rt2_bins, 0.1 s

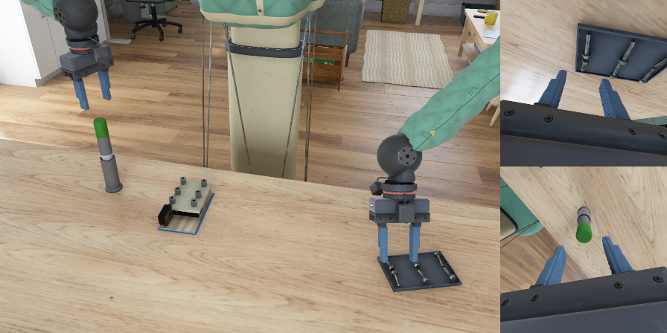R 557 -266 266, 0 0 -100, 94 -34 0, 56. L 696 468 57, 49 14 -86, -27 96 0, 51. Base. Camera 1413 334 721, -81 -20 -55, -24 97 0

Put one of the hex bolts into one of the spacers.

0 128 128 128 128 128 128 126 128 128 128 128 128 128 153 128 128 128
